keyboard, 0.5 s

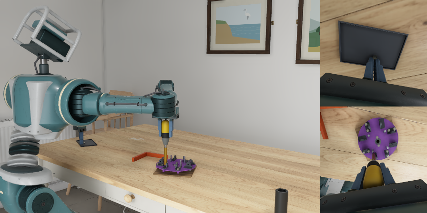R 24 363 1641, 0 100 1, 95 0 -33, 36. L -460 528 2171, 0 100 0, 33 0 -94, 4. Base. Camera 543, 0 14 99, 100 0 0

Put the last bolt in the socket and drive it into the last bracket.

R> f9 x36 L> x3
